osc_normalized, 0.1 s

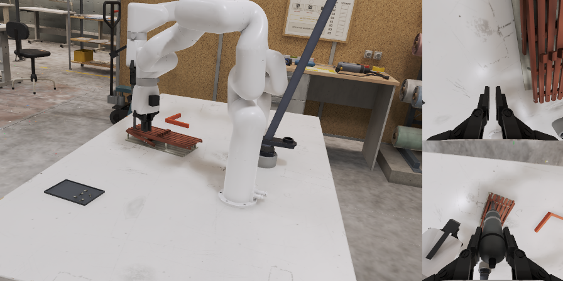R 553 -13 267, -1 1 -100, 9 -100 -2, 35. L 449 131 128, -5 3 -100, -53 -85 0, 10. Camera -16 1429 593, 15 -93 -35, -97 -20 10

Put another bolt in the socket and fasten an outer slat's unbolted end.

[0.000, 0.000, 0.032, 0.000, 0.000, 0.000, 0.55, 0.020, 0.045, 0.002, -0.003, 0.007, 0.115, 0.78]
